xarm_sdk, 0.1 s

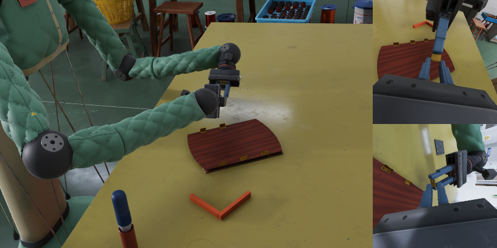R 720 98 912, 0 89 -46, 0 46 89, 13. L 720 132 895, 0 -89 -46, -100 0 0, 22. Camera 1040 -1172 1655, -28 80 -54, 96 28 -9
right.set_servo_cartesian([720.0, 97.8, 912.5, 117.3, 0.1, -179.9])
right.set_gripper_position(100)
left.set_servo_cartesian([719.5, 132.2, 895.2, -179.9, -62.9, -90.0])
left.set_gripper_position(168)

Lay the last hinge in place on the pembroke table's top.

right.set_servo_cartesian([720.0, 104.5, 908.9, 117.3, 0.1, -179.9])
left.set_servo_cartesian([719.5, 132.2, 895.3, -179.8, -62.9, -90.1])
left.set_gripper_position(0)
